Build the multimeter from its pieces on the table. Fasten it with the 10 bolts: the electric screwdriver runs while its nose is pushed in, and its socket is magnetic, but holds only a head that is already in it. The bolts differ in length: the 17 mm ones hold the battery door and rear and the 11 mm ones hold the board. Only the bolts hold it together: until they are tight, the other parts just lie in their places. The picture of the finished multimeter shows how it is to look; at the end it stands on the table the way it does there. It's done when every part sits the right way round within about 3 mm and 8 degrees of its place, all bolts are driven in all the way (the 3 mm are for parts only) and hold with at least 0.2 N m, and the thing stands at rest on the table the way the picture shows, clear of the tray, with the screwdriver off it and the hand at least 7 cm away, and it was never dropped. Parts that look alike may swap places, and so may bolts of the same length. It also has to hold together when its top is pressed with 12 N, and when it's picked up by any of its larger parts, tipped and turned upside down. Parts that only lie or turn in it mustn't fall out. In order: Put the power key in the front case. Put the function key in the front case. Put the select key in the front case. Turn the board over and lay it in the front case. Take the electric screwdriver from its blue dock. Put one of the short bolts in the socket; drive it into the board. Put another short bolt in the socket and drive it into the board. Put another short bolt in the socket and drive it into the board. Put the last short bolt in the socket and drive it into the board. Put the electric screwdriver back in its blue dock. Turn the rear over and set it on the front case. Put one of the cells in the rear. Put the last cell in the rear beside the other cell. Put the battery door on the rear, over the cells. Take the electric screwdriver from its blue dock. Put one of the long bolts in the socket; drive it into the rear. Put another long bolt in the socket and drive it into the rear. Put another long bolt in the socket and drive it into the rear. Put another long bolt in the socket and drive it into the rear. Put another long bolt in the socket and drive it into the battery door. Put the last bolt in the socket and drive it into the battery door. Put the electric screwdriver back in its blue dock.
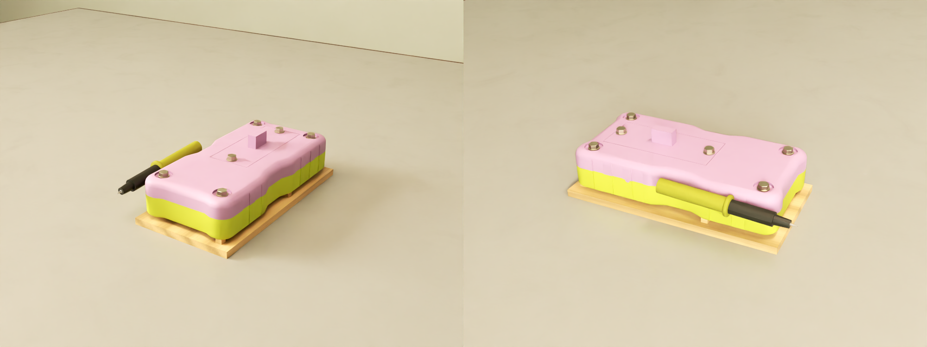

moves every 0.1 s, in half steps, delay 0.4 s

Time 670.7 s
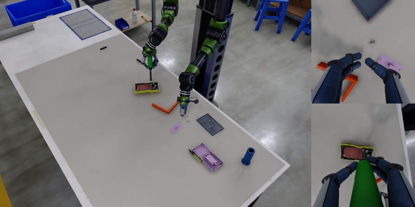C546 R493762591502600500595498532021t500481645i512518646m488520647e529706681 L546796516500600500476500403008t500513646i512488647m488488647e594707599

L500498503
hold
hold
hold
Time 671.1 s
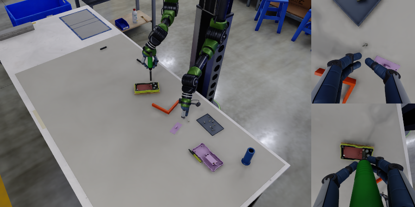C546 R493762591502600500595498532021t500481645i512518646m488520647e529706681 L547796514500600500471500404008t500513646i512488647m488488647e594707598

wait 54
L507502501
L517508498
L527518495
L532526492
L526526493
L517522495
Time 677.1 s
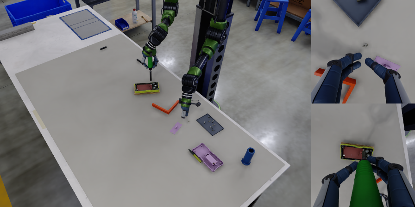C546 R493762591502600500595498532021t500481645i512518646m488520647e529706681 L548797514500600500471500404008t500513646i512488647m488488647e594707598

L506512499
hold
hold
hold
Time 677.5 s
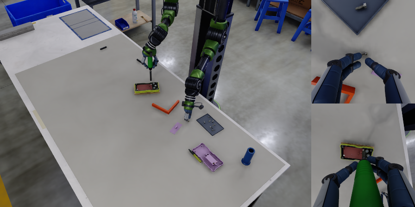C546 R493762591502600500595498532021t500481645i512518646m488520647e529706681 L552802512500600500471500404008t500513646i512488647m488488647e594707597

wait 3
L500500503
L500502503
L500502503
L502502501
L502502501
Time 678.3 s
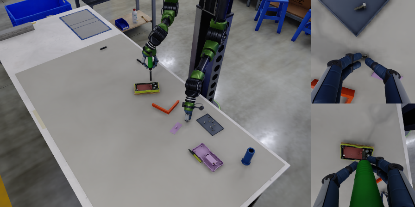C546 R493762591502600500595498532021t500481645i512518646m488520647e529706681 L552802512500600500471500404008t500513646i512488647m488488647e593706596

L500504503
L500504503
hold
L500498503
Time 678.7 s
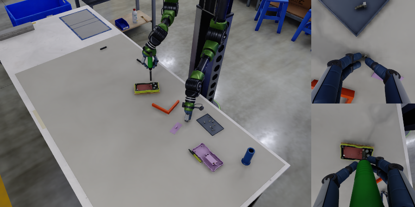C546 R493762591502600500595498532021t500481645i512518646m488520647e529706681 L552803512500600500471500404008t500513646i512488647m488488647e593706596

hold
Ri500495498
hold
hold
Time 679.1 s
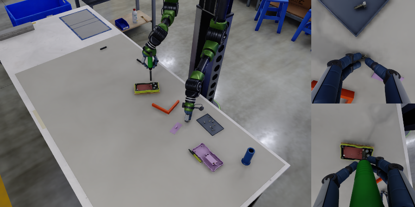C546 R493762591502600500595498532021t500481645i512518646m488520647e529706681 L552804512500600500471500404008t500513645i512488647m488488647e593706596

hold
hold
hold
L502498504t500501500
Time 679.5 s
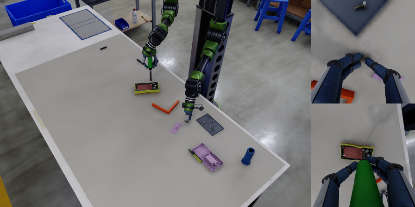C546 R493762591502600500595498532021t500481645i512518646m488520647e529706681 L552803512500600500471500404008t500513645i512488647m488488647e593706596

L501500506
hold
Lt500496500i500504500m500504500
L500500503501500498500i500505500m500505500
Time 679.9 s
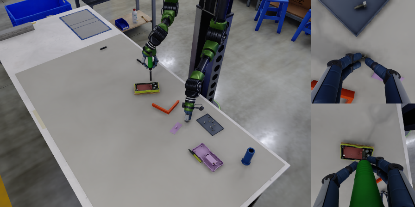C546 R493762591502600500595498532021t500481645i512518646m488520647e529706681 L552803512500600500471500404008t500513645i512488647m488488647e593706596

Lt500495500i500505500m500505500
Lt500495500i500505500m500505500
L500500503500500500500t500495500
Lt500496498i500503499m500503499
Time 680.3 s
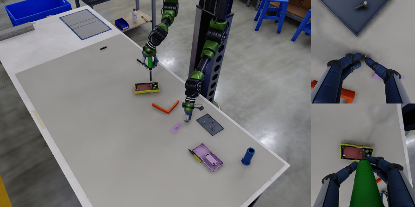C546 R493762591502600500595498532021t500481645i512518646m488520647e529706681 L552803512500600500471500404006t500512646i512490647m488490647e593706596

Lt500490495i500508496m500508496
Lt500485492i500512494m500512494
Lt500486493i500512495
Lm500511495
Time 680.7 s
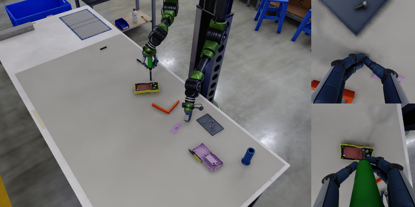C546 R493762591502600500595498532021t500481645i512518646m488520647e529706681 L552803512501600500471500404000t500508646i512495647m488495647e593706596

L502498501
Li500508496
hold
L500500503
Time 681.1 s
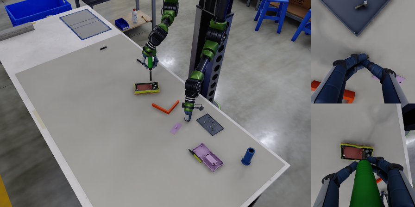C546 R493762591502600500595498532021t500481645i512518646m488520647e529706681 L552804512501600500471500404000t500503643i512500645m488498645e593706596

hold
hold
hold
hold
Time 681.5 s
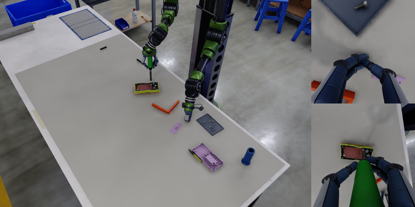C546 R493762591502600500595498532021t500481645i512518646m488520647e529706681 L552804512501600500471500404000t500503643i512500645m488498645e593706596

L500498503t500484490i500512493m500514492
L499496502t500477485i500518489m500520489
L499494502t500476484m500521488
L499490502
L500490503i500519489
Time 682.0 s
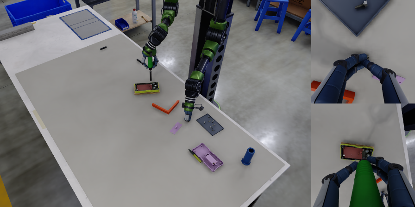C546 R493762591502600500595498532021t500481645i512518646m488520647e529706681 L552804512501600500471500404000t500503643i512500645m488498645e593706596

L502490504m500518489
L502492504
L502492501
hold
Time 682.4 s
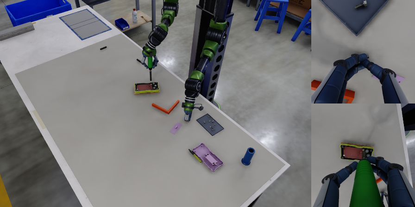C546 R493762591502600500595498532021t500481645i512518646m488520647e529706681 L552803512501600500471500404000t500502643i512500645m488500644e593706596

hold
hold
hold
hold
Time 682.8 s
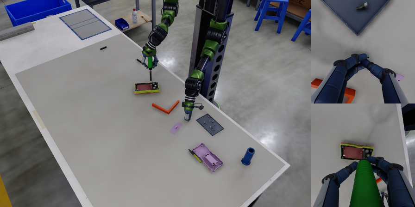C546 R493762591502600500595498532021t500481645i512518646m488520647e529706681 L552802513501600500471500404000t500502643i512500645m488500644e594707597

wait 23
Rt500518493i500490496m500483494 L500490503
Rt500527486i500482492m500476490 L502480504
Rt500529485i500480492m500474489 L502462504
Rt500529484i500480491m500473488 L502442501
L500434500
L502442501
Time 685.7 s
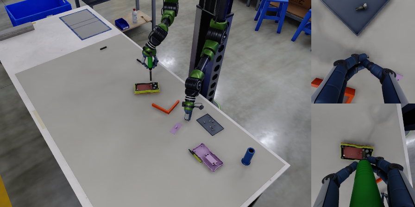C546 R493762591502600500595498532020t500482645i512517646m488520647e529706681 L552801512501600500471500404000t500502643i512500645m488500644e594707597

L502460501
hold
hold
hold
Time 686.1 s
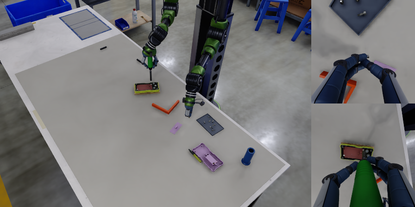C546 R493762591502600500595498532019t500482645i512517646m488520647e529706681 L552791512501600500472500404000t500502643i512500645m488500644e596707601

hold
hold
hold
hold
Ri500480492
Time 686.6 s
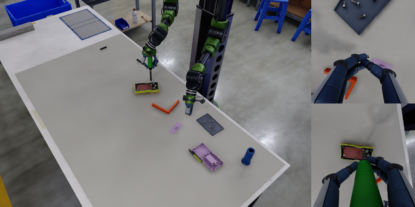C546 R493762591502600500595498532019t500482645i512517646m488520647e529706681 L552789512501600500472500404000t500502643i512500645m488500644e596707602

R505494494500502497500 L500498503502494504500
R512490481499504494500 L501496506505488509500
R523482457496508489500 L501496508514474518500
R537476437495512483500 L500496510521462529500
R547470420494516478500 L499496512527450537500
R551466415494518475500 L500496513529446541500
R555462414494518475500 L500496513531444542500
R558460413493518474500 L499496514532444540500
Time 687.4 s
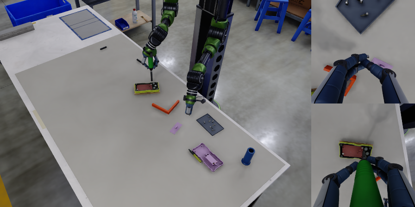C546 R496760587506600499596495529019t500482645i512517646m488520647e528705675 L552788513494600505481503402000t500502643i512500645m488500644e596707602

R559462409493518474500 L498494516533444539500
R556464406494518472500 L496494518536444538500i500518489
R554464405494518475500 L496496518537444537500
R552464408494518475500 L498498516537444537500
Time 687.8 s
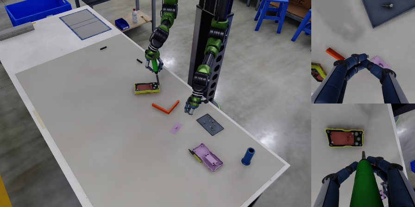C546 R505755571520598494596482520019t500482645i512517646m488520647e526701661 L551788515467593515510520402000t500502643i512501645m488500644e597707601

R544470428495514481500 L498498516538446535500
R534476450495510486500 L498500519540446536500
R519486476496506492500t500528485 L495498519541446535500
L497498520541446535500
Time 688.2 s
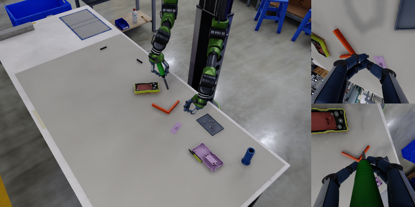C546 R515749554534593488594467510019t500482645i512517646m488520646e525694647 L550787518441578518534545417000t500502643i512501644m488500644e598707601

L495496519544448535500
R500496503 L495496519544448535500
L494498518545450533500
L494498521547450534500
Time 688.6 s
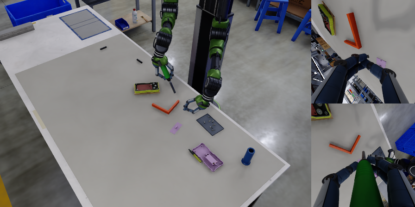C546 R521746545540590483591460505019t500482645i512517646m488520646e525690641 L549787520420559512545571445000t500502643i512501644m488500644e599707602

L494498521548452533500
L493496522551452532500
L492494519551454532500
L494494518551454532500
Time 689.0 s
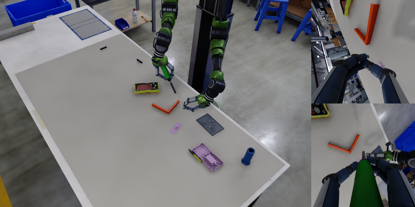C546 R521746545541590483591459505019t500482645i512517646m488520646e525690641 L547786523409540498540590481000t500502643i512501644m488500644e599707604

L494494518553456534500
L494496521554458532500
L493496522557460532500
L493496525557462532500
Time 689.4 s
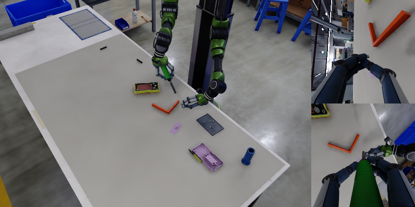C546 R521746545541590483591459505019t500482645i512517646m488520646e525690641 L546786526405525480522596519000t500502643i512501644m488500644e599707606

L491494524558462533500
L491492524558464533500
L491494524561468532500
L491492521561470532500
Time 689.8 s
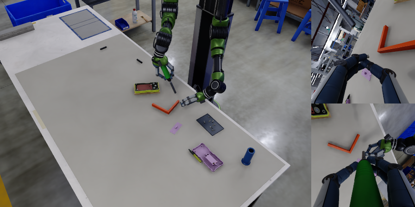C546 R521746545541590483591459505019t500482645i512517646m488520646e525690641 L545785529409517463495585552000t500502643i512501644m488500644e599707609

L491494518563472534500
L491494518563474534500
L492494519564476535500
L491492521564478535500
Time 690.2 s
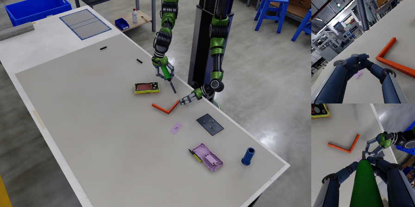C546 R521746545541590483591459505019t500482645i512517646m488520646e525690641 L543784532415517449467558574000t500502643i512501644m488500644e600707612

L490492523564480535500
L490492523564484535500
L491492521566486536500
L494492518566488536500
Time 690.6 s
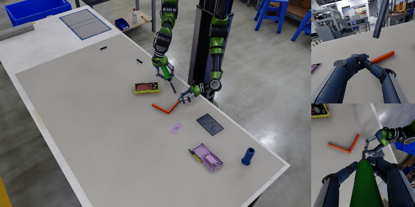C546 R521746545541590483591459505019t500482645i512517646m488520646e525690641 L542783534420521443446518582000t500502643i512501644m488500644e600707613

L494492518564490535500
L494494518561492535500
L494494518551494529500
L495494513538496522500
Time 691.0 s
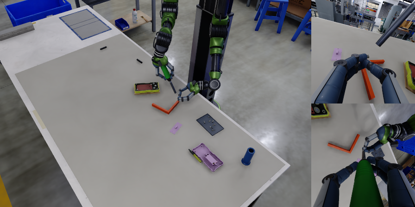C546 R521746545541590483591459505019t500482645i512517646m488520646e525690641 L540782538421528445439474575000t500502643i512501644m488500644e600707612

L495494509520498513500
hold
hold
hold
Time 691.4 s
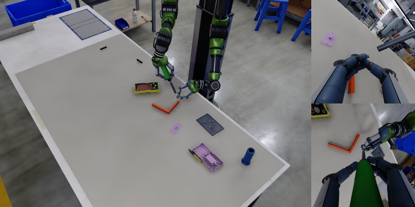C546 R521746545541590483591460505019t500482645i512517646m488520646e525690641 L539782541418531452444439556000t500502643i512501644m488500644e600707611

hold
hold
hold
L500498503500498500500
hold
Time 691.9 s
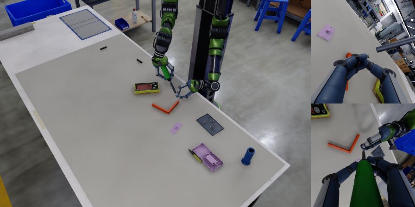C546 R521746545541590483591459505019t500482645i512517646m488520646e525690641 L538781541417530453446434552000t500502643i512501644m488500644e600707610

hold
Rm500473488
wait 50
R501504506
R501512508
R504518511
R505520509
R505514507
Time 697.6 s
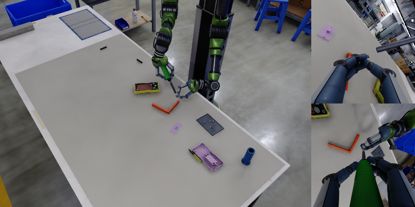C546 R521746545541590483591460505019t500482645i512517646m488520646e525690641 L538781541418530452446433551000t500502643i512501644m488500644e600707611

R502508504
hold
hold
hold
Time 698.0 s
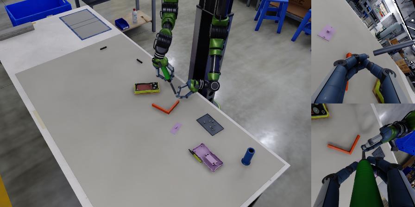C546 R521750546541590483591459505019t500482645i512517646m488520646e526691642 L538781541418530452446433551000t500502643i512501644m488500644e600707611

hold
hold
hold
hold
hold
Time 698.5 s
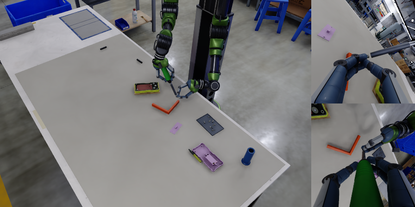C546 R521750546541590483591459505019t500482645i512517646m488520646e526691642 L538781541418530452446433551000t500502643i512501644m488500644e600707610

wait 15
R502500504
R503502502
R504504501
R503502502
hold
R501500506507516498500
R501498506516536492500
R501498506524552489500
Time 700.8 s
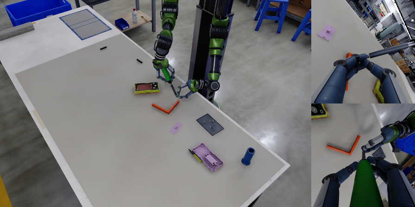C546 R522751546541590483591459505019t500482645i512517646m488520646e526691642 L538781541418530452446433551000t500502643i512501644m488500644e600707611

R499498504527560488500
R500498503527558488500
R503496502524554489500
R503496502512526494500m500472488
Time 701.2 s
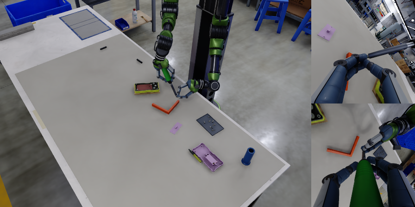C546 R522751546541589483589456487019t500482645i512517646m488520646e525689639 L538781541418531452446433551000t500502643i512501644m488500644e600707610

R502496504495488503500
R502496504481454511500
R500496503475440513500
R500498503472438513500
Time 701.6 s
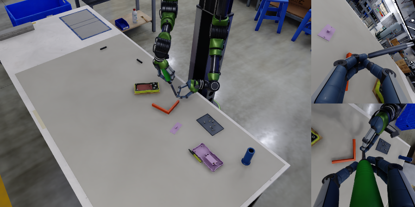C546 R522751546542589482577455454019t500482645i512517646m488520646e524684634 L538781541418531452446433551000t500502643i512501644m488500644e600707610

R499498502472438513500
R499498502472438513500
R500498500472438513500
R502498501472438513500
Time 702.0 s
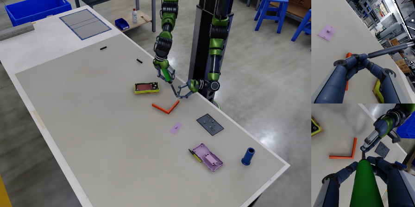C546 R522751546541590483589456485019t500482645i512517646m488520646e525688639 L538781541418530452446433551000t500502643i512501644m488500644e600707611

R502498501472438513500
R500496503473442512500m500473488
R500496503476448511500i500481492
R500496503489478504500
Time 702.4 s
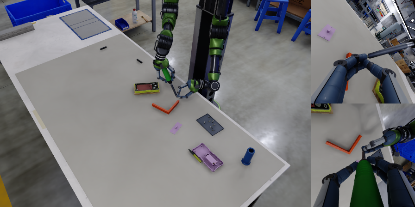C546 R522751546540590483590465526019t500482645i512516646m488520646e526693645 L538781541418530452446433551000t500502643i512501644m488500644e600707610

R500498503505516497500
R498498503520546490500
R499498502525558487500
R500496503528560487500
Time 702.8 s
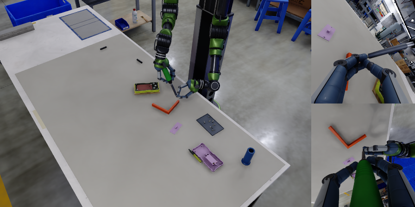C546 R522751546539591483579477556019t500482645i512516646m488520646e526696651 L538781541418530452446434551000t500502643i512501644m488500644e600707611

R499494504525560487500
R501494506520544490500
R501498506511524496500
R502496504504508498500
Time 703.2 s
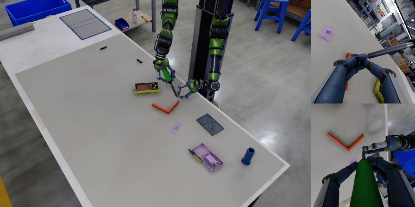C546 R522752546540590483590465527019t500482645i512516646m488520646e526693646 L538781541417530452446433551000t500502643i512501644m488500644e600707610

hold
hold
R500498503
hold
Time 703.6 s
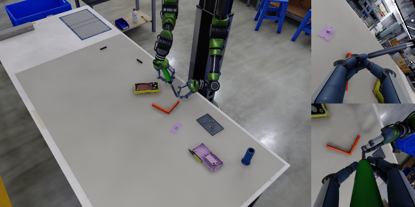C546 R522752546541590483591460505019t500482645i512516646m488520646e526691642 L538781541417530452446433551000t500502643i512501644m488500644e600707611

hold
Rt500528486
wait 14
Lt500482489i500514492m500514492
Lt500487493i500509495m500510495
Lt500491496i500506497m500507497
Lt500493497i500504498m500505497
Lt500495498i500503499m500505498
